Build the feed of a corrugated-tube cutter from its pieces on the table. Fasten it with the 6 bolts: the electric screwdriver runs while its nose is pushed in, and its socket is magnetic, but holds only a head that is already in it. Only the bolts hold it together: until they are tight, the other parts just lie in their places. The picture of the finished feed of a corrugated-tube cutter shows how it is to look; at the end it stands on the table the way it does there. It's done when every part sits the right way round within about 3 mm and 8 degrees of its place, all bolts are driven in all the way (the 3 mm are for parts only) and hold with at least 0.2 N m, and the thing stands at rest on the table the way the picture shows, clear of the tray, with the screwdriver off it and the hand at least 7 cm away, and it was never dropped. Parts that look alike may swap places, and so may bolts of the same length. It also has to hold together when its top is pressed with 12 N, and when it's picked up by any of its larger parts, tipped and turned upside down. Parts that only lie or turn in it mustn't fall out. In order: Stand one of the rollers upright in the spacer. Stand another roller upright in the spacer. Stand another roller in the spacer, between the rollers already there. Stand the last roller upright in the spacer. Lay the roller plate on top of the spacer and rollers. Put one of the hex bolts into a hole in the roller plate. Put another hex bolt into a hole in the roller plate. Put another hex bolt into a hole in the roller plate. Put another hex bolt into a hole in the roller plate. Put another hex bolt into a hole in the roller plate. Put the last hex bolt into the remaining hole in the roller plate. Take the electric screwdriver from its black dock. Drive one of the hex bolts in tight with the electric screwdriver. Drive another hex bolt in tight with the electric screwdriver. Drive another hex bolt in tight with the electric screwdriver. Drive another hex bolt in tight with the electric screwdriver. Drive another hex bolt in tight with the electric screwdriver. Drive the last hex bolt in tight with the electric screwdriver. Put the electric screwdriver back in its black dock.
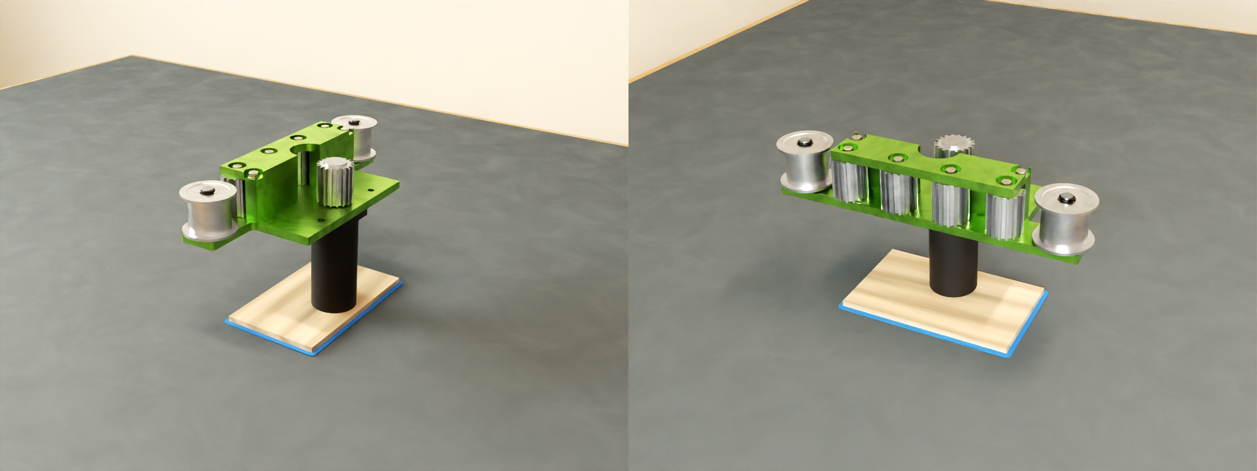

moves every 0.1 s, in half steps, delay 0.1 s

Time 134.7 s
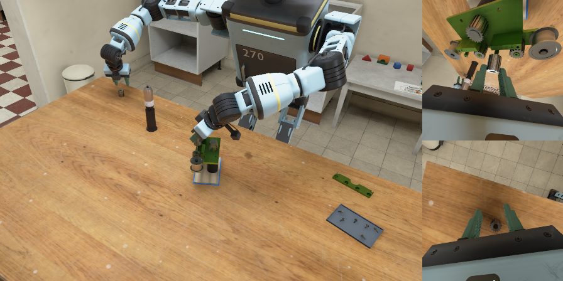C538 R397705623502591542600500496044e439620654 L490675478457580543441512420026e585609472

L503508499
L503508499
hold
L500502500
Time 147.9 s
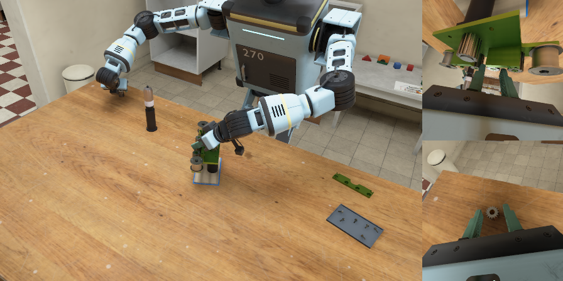C538 R396708615504568574600500495043e433633630 L492682478442568545440501420030e596622468

hold
hold
R500500500500500500460
R500500500500500500460
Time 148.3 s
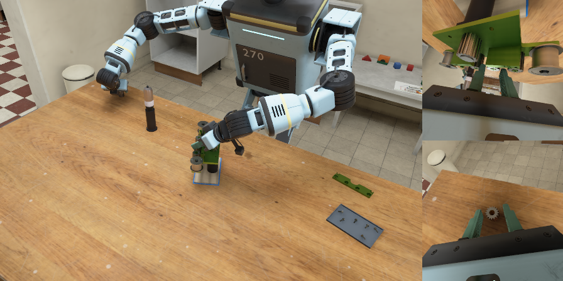C538 R396709615504568573600500495043e433633630 L492682478442568545440501420030e596622468

R500500500500500500463
hold
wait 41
R500498500
R500496500
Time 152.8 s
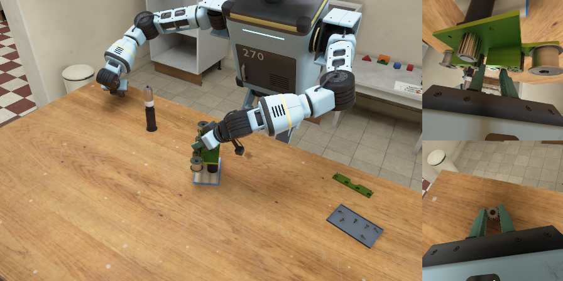C538 R396709615504568574600500495025e433633630 L492682478442568545440501420030e596622468

R500494500498500499500
R501492498497500498500
R499490497492498497500
R498488499489498495500
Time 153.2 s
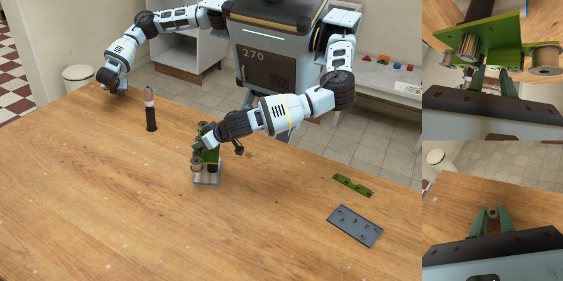C538 R397707615504569573600500495025e433633631 L492682478442568545440501420030e596622468

R500488500484498492500
R502488501480498490500
R500488500475496487500
R499488502471496486500
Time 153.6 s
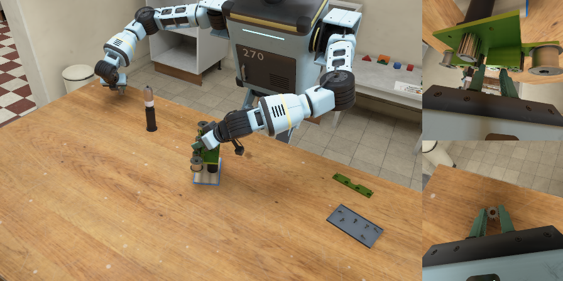C538 R396705615507576564600494497025e433629636 L492682478442568545440501420030e596622468

R501490503468496487500
R501494503466496486500
R500496504466494486500
R497498505465494488500
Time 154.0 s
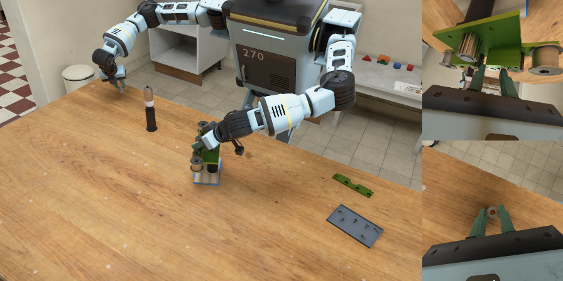C538 R396703615514589543598482504025e436623647 L492682478442568545440501420030e596622468

R497500505464494489500
R498500506464494489500
R498502506466492490500
R497504505465492492500
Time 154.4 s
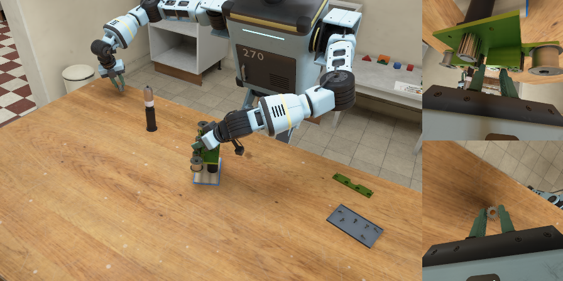C538 R396703617521596519596476515025e438620653 L492682478442568545440501420030e596622468

R495506504465492492500
R495508504464494494500
R496510502464494494500
R498510503464492496500
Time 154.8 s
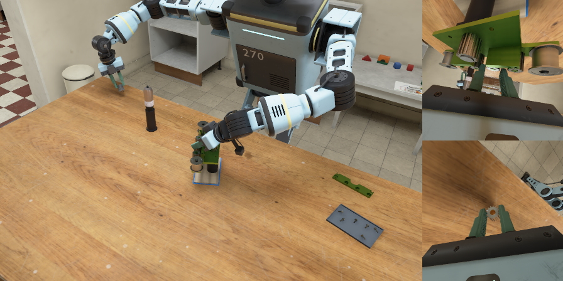C538 R395704617526596494593476527025e440618657 L492682478442568545440501420030e596622468

R499510502463492498500
R499510502463494498500
R498512499463494498500
R498512499463494498500
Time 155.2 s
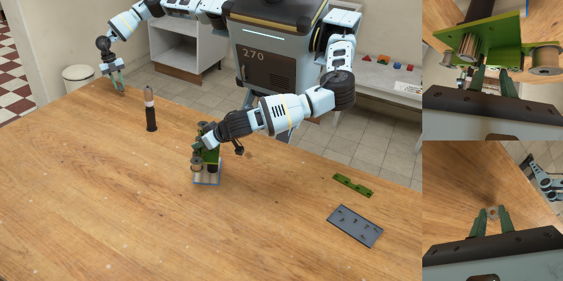C538 R395706618529592473591482536025e441617658 L492682478442568545440501420030e596622468

R499512497465494499500
R501512498468494501500
R499512497473496502500
R499512497478498501500
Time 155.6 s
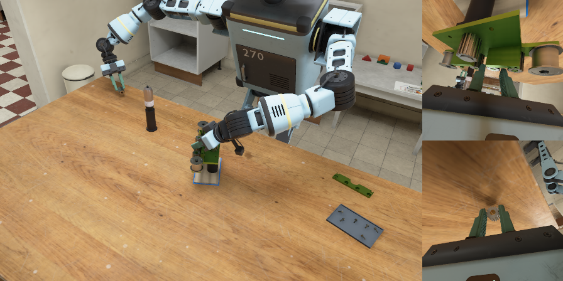C538 R395709617531581450589493544025e440621656 L492682478442568545440501420030e596622468

R499512497483498501500
R501512498487498501500
R501510498491498499500
R500508500496500500500
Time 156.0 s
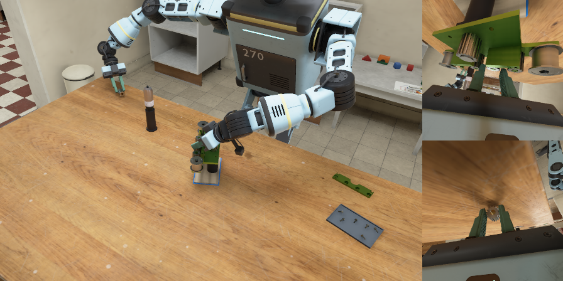C538 R395712617532574441589499546025e439625654 L492682478442568545440501420030e596622468

R500508500
R500504500500500500517
R500502500
hold
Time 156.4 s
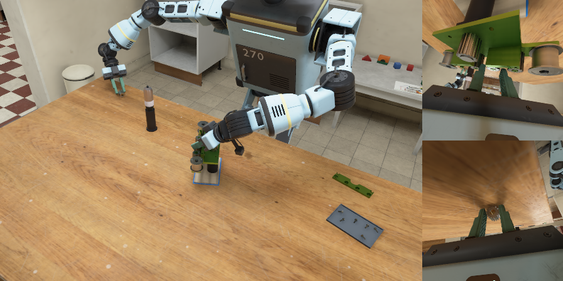C538 R395713617532573440589499546041e439626653 L492682478442568545440501420030e596622468

hold
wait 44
R500498500
R500494500
R500490500503500502500
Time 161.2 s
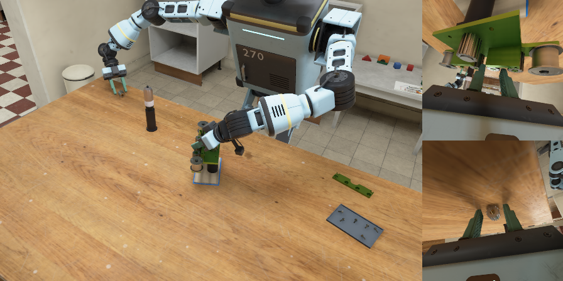C538 R395713617532574440589499546042e439626653 L492682478442568545440501420030e596622468

R500486500507500504500
R500484500513500506500
R502482501518500509500
R502482501521500511500
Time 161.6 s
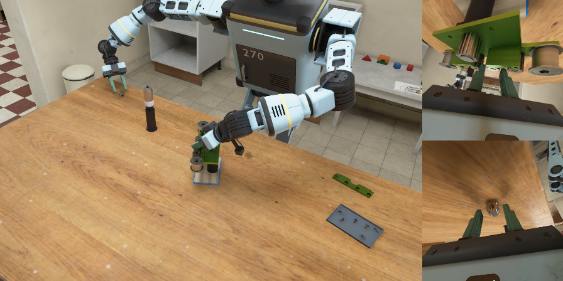C538 R395709617528580447589499546042e441620658 L492682478442568545440501420030e596622468

R501482498527500513500
R503486495531500515500
R503488495533500516500
R502488494533500516500
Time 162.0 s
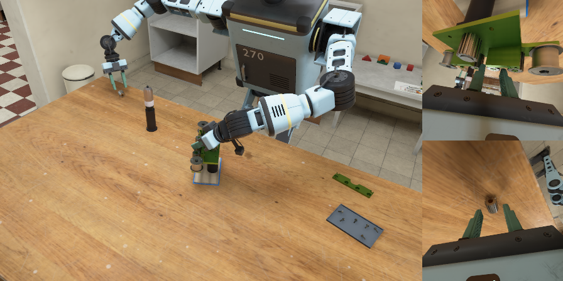C538 R396706616519592466589499546042e443613662 L492682478442568545440501420030e596622468

R500490493532500518500
R504492490532500518500
R505494492533500516500
R505496492534500517500
